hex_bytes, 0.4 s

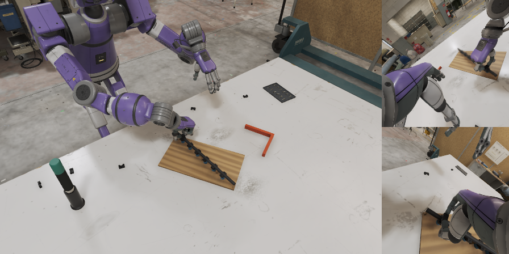R -27 793 767, -1 100 0, 77 0 64, 9, tips 18 30 106, 18 64 107, 6 45 62, -10 43 56. L 58 648 941, 0 100 0, -61 0 80, 96, tips 15 12 123, 21 -106 124, 4 -106 125, -13 -107 122. Base. Camera 1596, 0 69 72, 100 -1 0

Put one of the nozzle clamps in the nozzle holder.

8017FF84D800800800FFF800800800800800800800800800800800800800800800800800800000800800800800800800800800800800800800800800800
